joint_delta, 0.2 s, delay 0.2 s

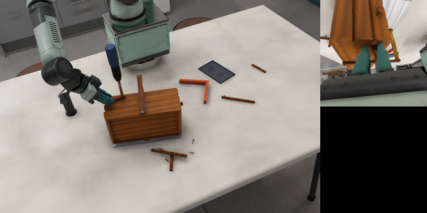R joints 68 61 45 89 -12 64 -120, 405 -255 173, -3 58 -82, -100 -5 0, 20. Camera 1240 -337 920, -67 22 -70, 39 92 -8

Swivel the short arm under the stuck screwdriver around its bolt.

R475517503459478548463501
